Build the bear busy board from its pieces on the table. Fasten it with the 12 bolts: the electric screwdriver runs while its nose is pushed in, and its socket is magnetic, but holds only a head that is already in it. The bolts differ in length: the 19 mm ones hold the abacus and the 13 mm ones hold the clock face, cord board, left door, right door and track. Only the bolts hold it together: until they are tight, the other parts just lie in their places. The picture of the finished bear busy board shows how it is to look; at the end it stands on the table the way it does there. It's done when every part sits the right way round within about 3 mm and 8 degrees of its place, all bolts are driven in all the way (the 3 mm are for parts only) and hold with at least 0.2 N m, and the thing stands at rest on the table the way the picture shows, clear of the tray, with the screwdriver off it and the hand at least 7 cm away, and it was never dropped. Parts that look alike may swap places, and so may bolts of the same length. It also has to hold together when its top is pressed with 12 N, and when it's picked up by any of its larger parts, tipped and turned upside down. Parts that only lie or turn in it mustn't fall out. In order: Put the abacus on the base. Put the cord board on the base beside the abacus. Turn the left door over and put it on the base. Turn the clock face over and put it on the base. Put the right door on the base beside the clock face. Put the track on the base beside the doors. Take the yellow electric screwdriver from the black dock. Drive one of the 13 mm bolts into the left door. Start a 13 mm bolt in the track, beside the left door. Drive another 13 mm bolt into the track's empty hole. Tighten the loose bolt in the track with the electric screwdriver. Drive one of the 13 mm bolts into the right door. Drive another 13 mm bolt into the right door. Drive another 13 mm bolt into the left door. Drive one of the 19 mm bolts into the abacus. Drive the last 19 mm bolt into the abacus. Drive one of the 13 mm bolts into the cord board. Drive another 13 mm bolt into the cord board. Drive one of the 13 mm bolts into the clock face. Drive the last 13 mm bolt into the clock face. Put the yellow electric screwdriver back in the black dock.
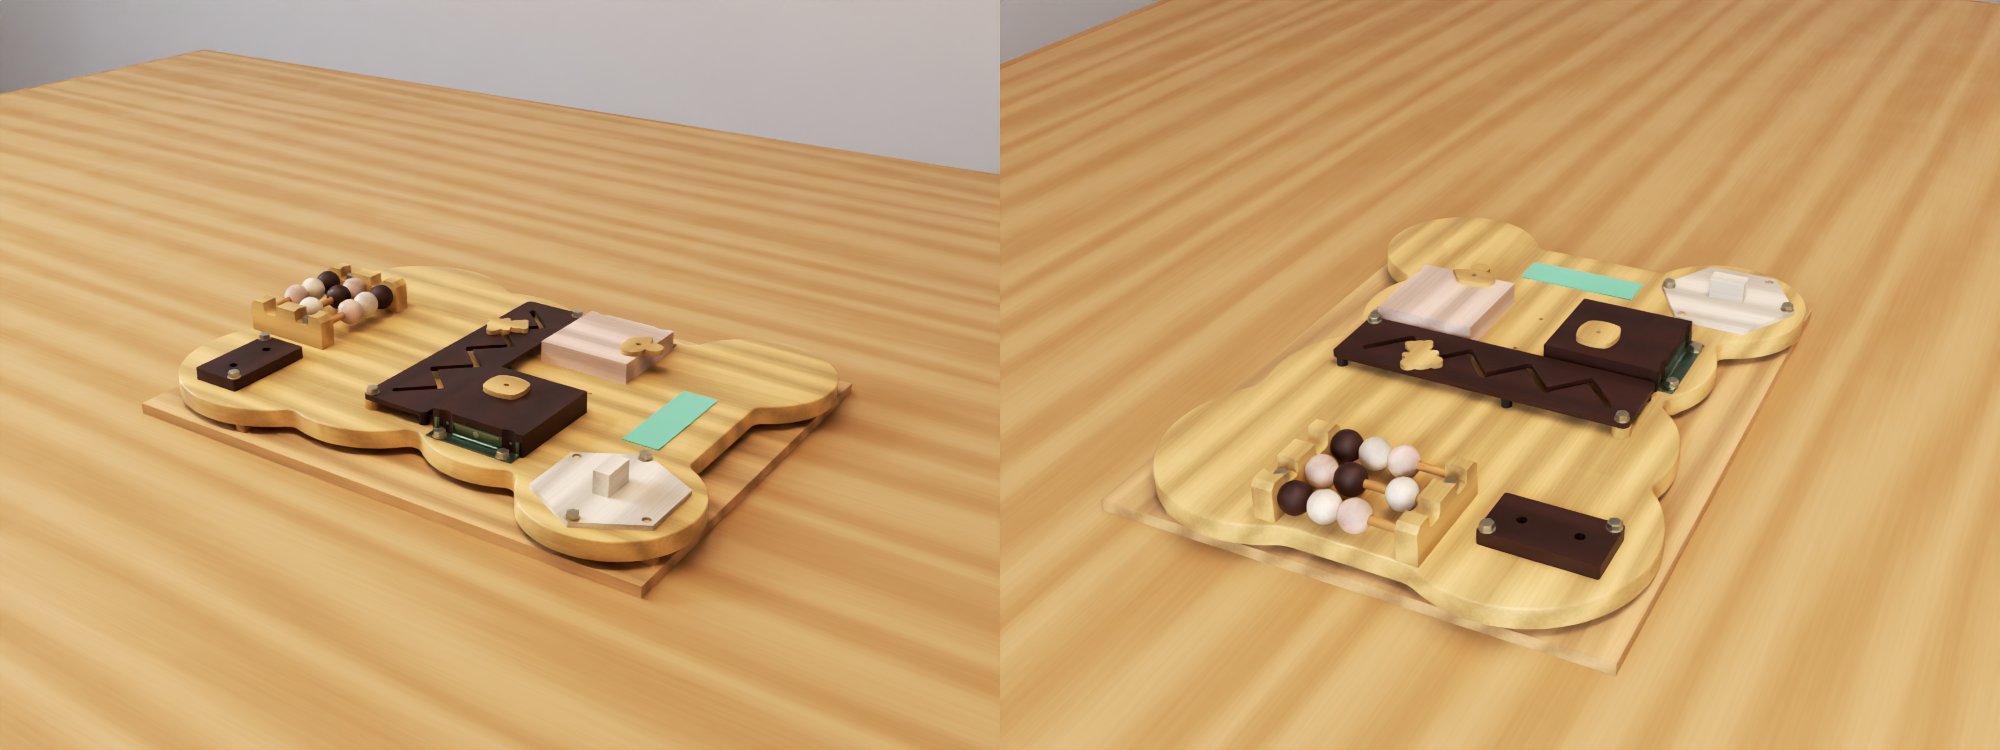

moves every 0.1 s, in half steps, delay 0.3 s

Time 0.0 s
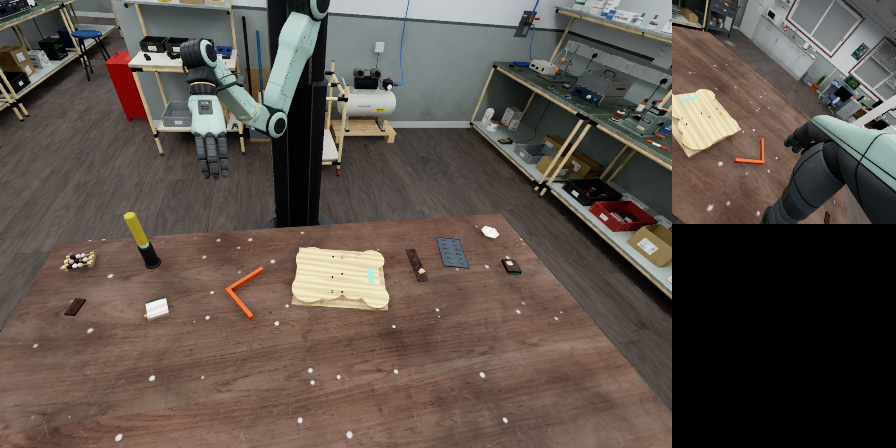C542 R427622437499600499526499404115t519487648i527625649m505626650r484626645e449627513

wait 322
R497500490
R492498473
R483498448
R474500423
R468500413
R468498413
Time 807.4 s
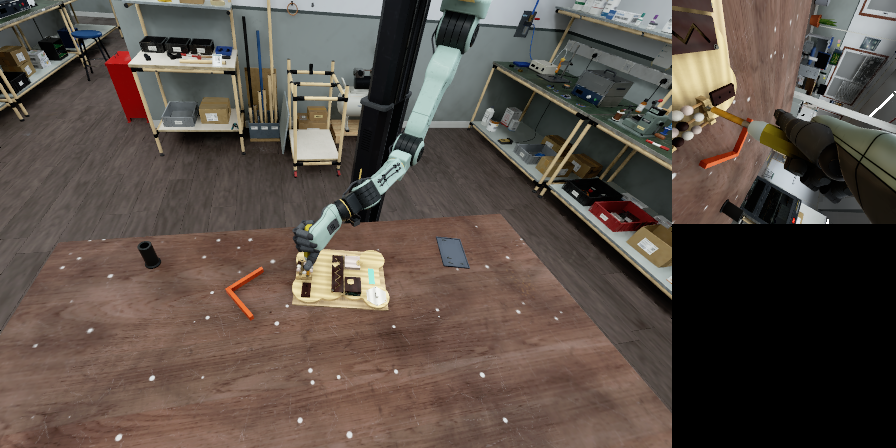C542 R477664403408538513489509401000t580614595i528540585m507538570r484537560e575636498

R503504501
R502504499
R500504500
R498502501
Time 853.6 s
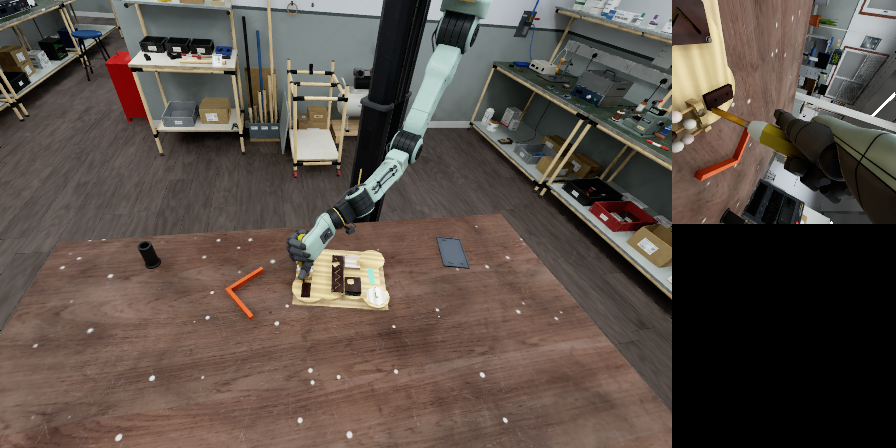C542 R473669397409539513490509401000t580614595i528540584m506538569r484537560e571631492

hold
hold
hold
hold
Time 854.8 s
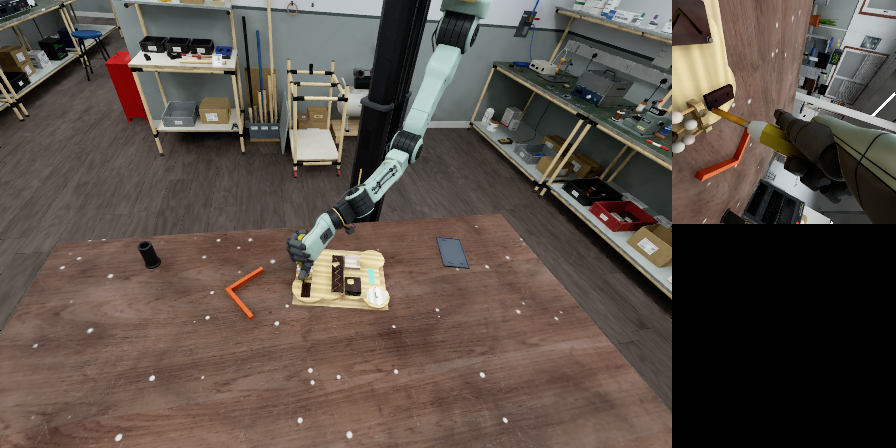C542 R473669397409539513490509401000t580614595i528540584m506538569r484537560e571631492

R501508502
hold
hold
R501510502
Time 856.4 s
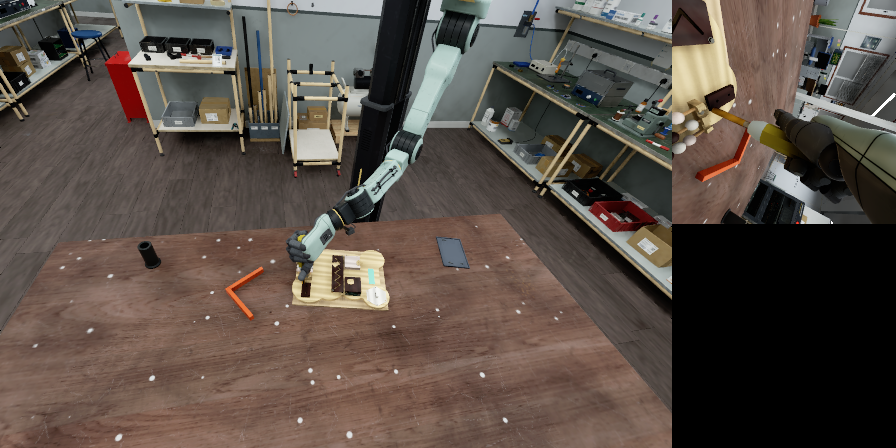C542 R473670397409540513490509401000t580614595i528540584m506538569r484537560e571631492

R499508503
hold
hold
hold
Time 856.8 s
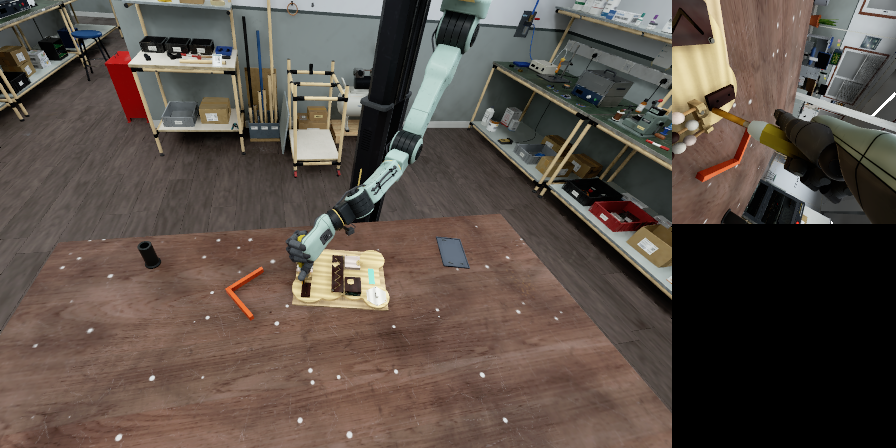C542 R473670397409540513490509401000t580614595i528540584m506538569r484537560e571631492

hold
hold
hold
hold
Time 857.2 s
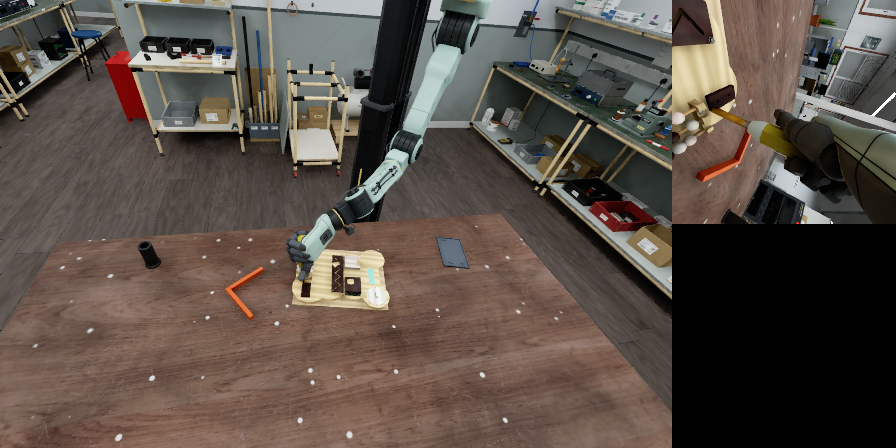C542 R473670397409540513490509401000t581614595i528541585m506539570r484537561e571631492

hold
hold
hold
hold
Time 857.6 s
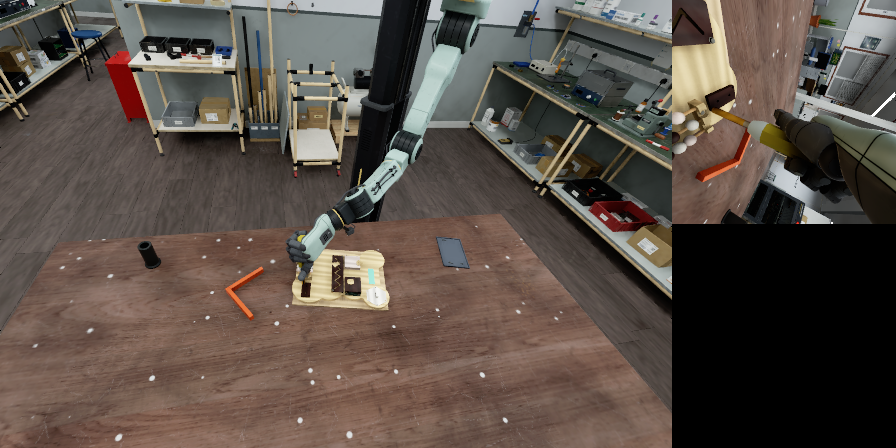C542 R473670398409540513490509401000t580614595i528541584m506538570r484537560e571631492

R500504500501498502500
R501500497501492502500
R503498496502490504500
R504496495499490503500
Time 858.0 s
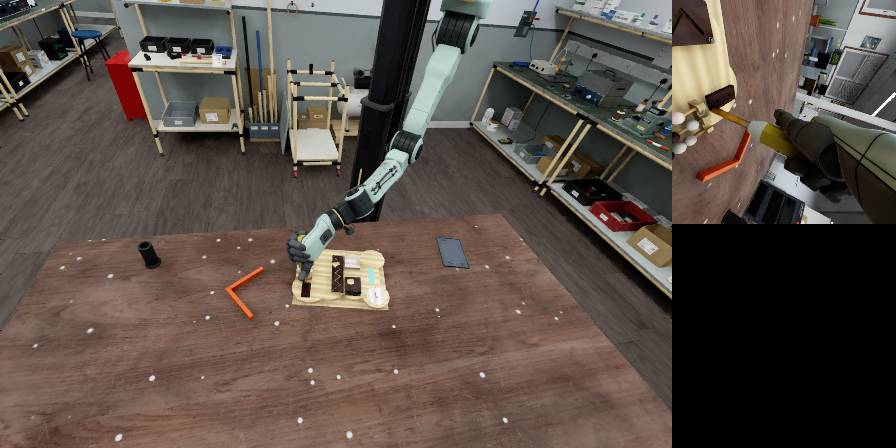C542 R473670397409540513490509401000t580614595i528541584m506538570r484537560e571631492

R504498498
R502498504499502503500
R502496504500506500500
hold
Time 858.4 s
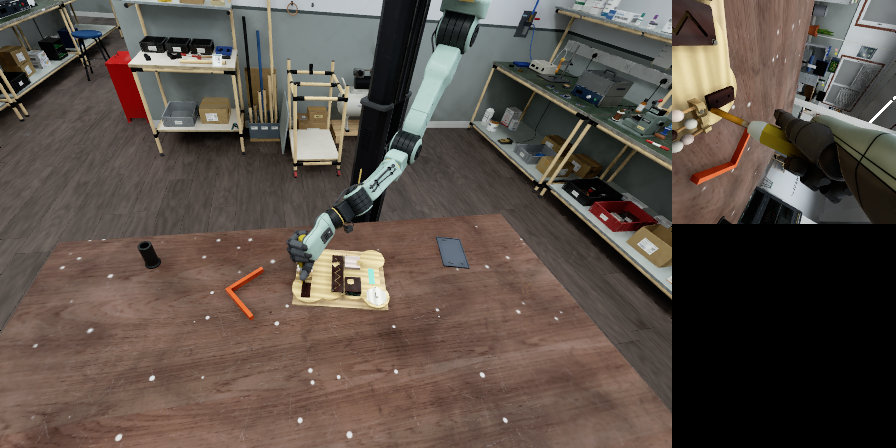C542 R473669396408539507497509400000t580614595i528541584m506538570r484537560e571632494

R500492500500500500500
R502490499
hold
hold
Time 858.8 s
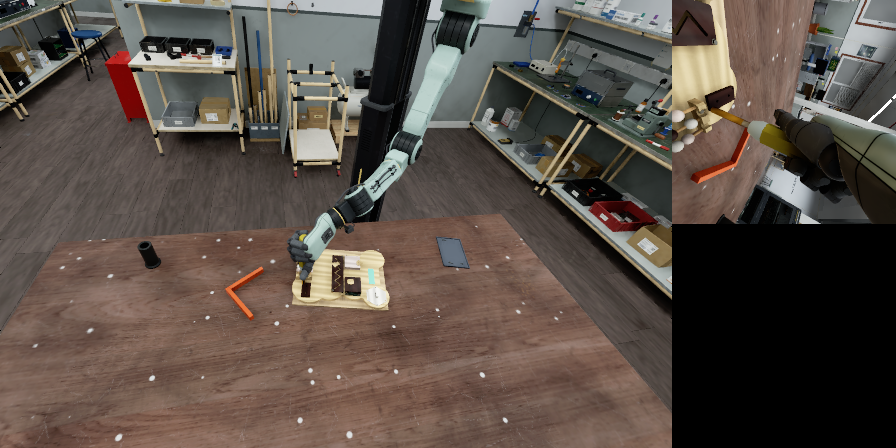C542 R473669397408538509494509401000t580614595i528541585m507539570r484537560e571632494

hold
hold
hold
R501498502
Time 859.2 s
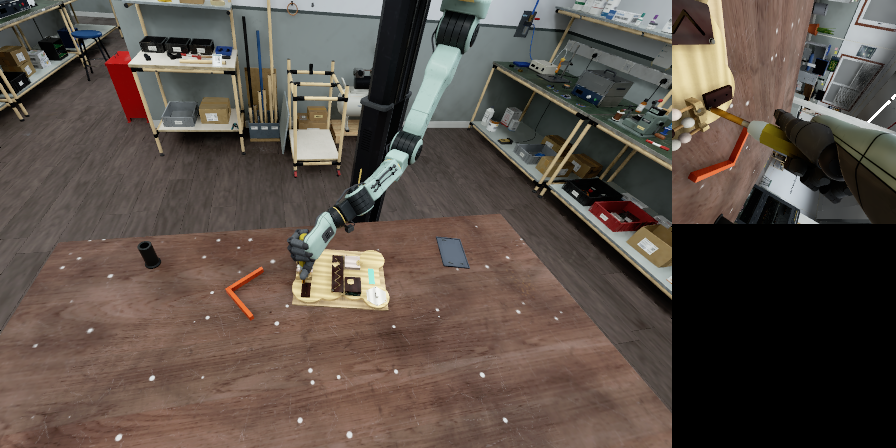C542 R474668397408538509494509401000t580614595i528541585m507539570r484537560e571632494

hold
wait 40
R500486500
R501470502
R512462509501502493500
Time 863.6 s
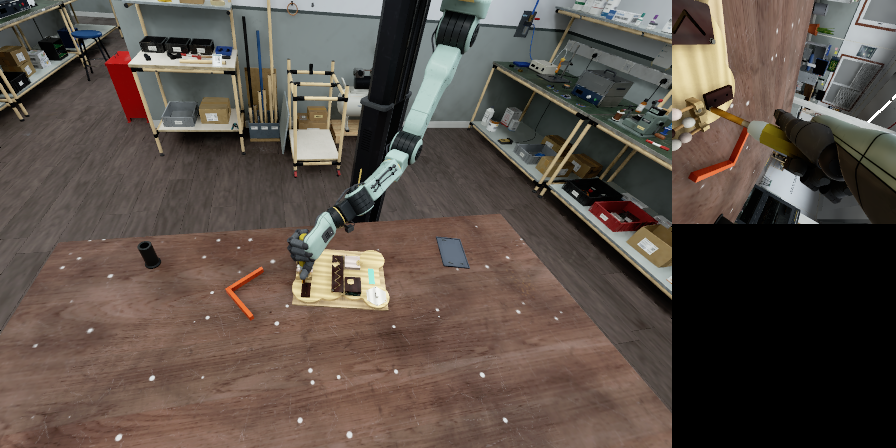C542 R474668397408538509494509401000t580614595i528541585m507539570r484537560e571632494

R529464520501504486500
R553474530502506478500
R572488540504508470500
R583498548504510466500
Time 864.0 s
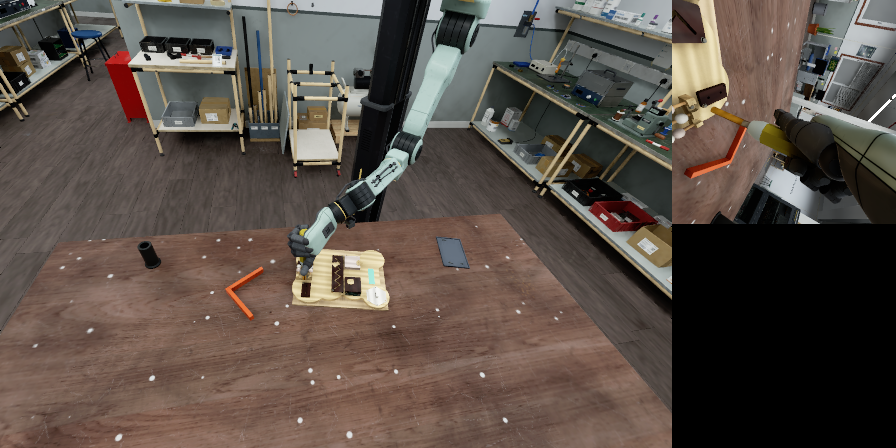C542 R475662398409541509494509401000t580614595i528541585m507539570r484537560e573634496

R584502549505510463500
R584502549505512463500
R583504548505512463500
R580514550507512467500
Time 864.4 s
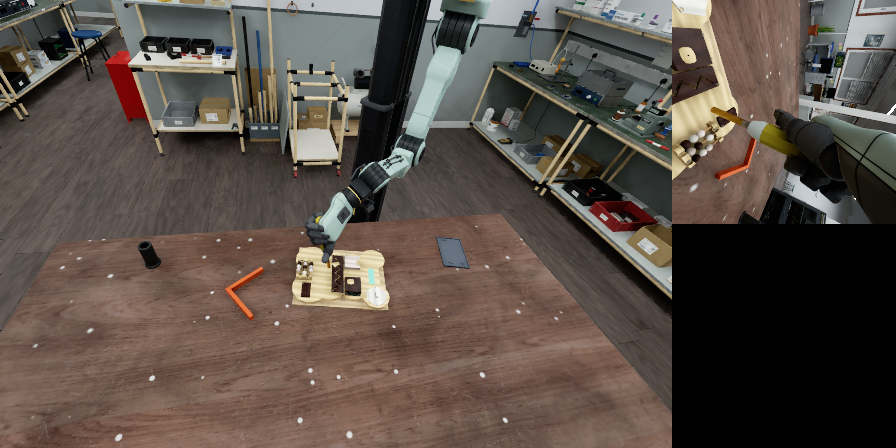C542 R492661408421559515491513401000t580614595i528541585m507539570r484537560e579639501

R576522552506510469500
R575530553505510472500
R575536553507510476500
R573540554507508476500
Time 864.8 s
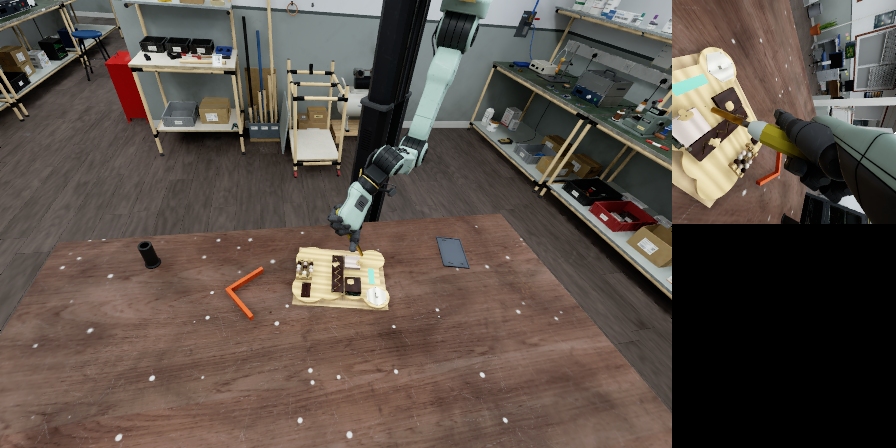C542 R511664419439576522489519402000t580614595i528541585m507539570r484537560e583643507

R572540556507508476500
R573538554507508476500
R574538551507510476500
R574538551507510476500
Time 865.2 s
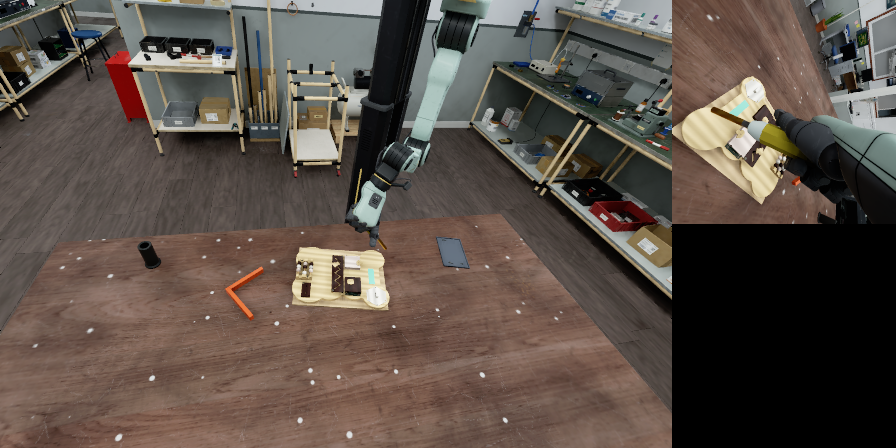C542 R528672431454585528487524404000t580614595i528541585m507539570r484537560e589647516

R575538553505508477500
R573540554505508477500
R570540553507508476500
R570540553507508476500
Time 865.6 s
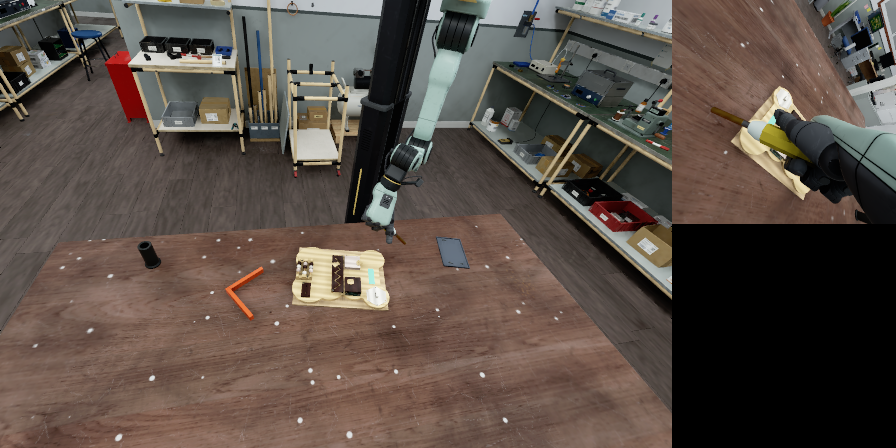C542 R545681442471590533486531406000t580614595i528541585m507539570r484537560e595650526

R572542552505508477500
R574542551505508477500
R576538554505506477500
R565536548505506479500
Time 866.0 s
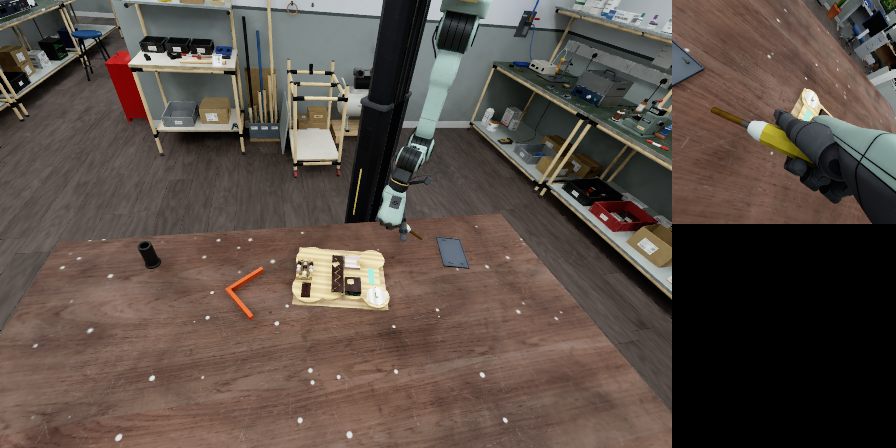C542 R562690454488592538487537408000t580614595i528541585m507539570r484537560e600652537

R550536537503506485500
R530536522501504490500
R512536509
R502526504501500497500
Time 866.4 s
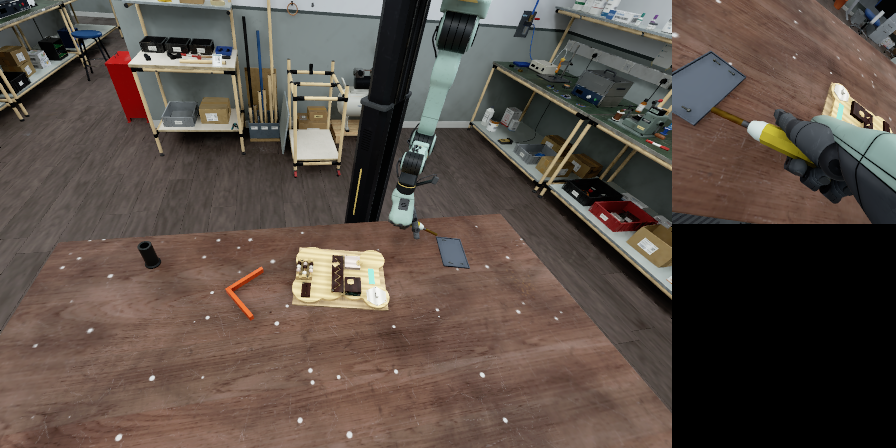C542 R578699465504591542489542410000t580614595i528541585m507539570r484537560e604652547

hold
R499498498
R499496498497500499500
hold
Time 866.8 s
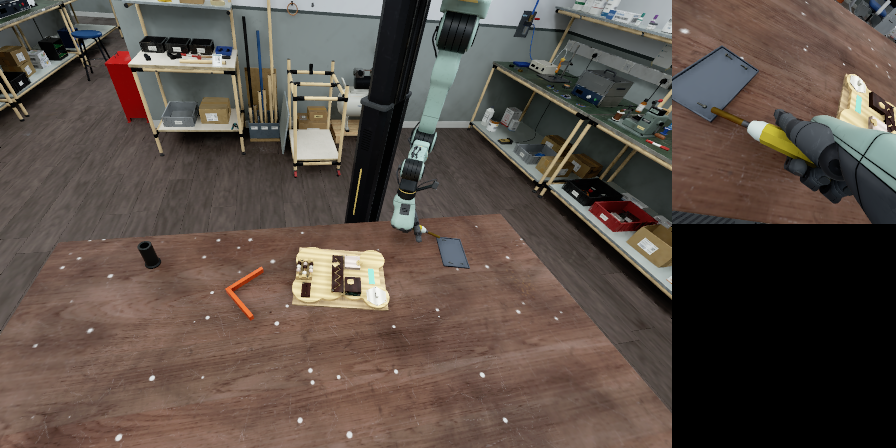C542 R580706467507590543489544411000t580614595i528541585m507539570r484537560e605652549

hold
hold
hold
hold
